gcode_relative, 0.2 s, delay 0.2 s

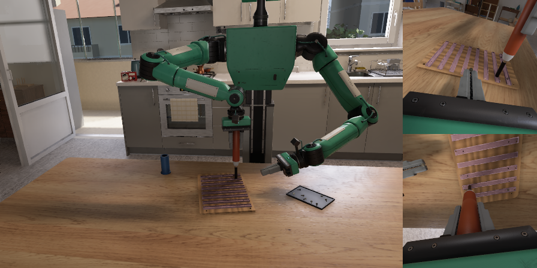R 467 -97 165, -2 -1 -100, 21 -98 0, 29. L 532 18 81, 27 -92 -27, -96 -29 1, 2. Base. Camera 1617 -31 606, -93 -17 -32, -17 99 -4

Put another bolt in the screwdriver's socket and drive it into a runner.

T1 G91 G1 X0.0 Y0.0 Z0.0 A0.0 B0.0 C0.0 S0.0
T2 G91 G1 X0.4 Y-0.4 Z0.1 A0.0 B0.0 C0.0 S0.0
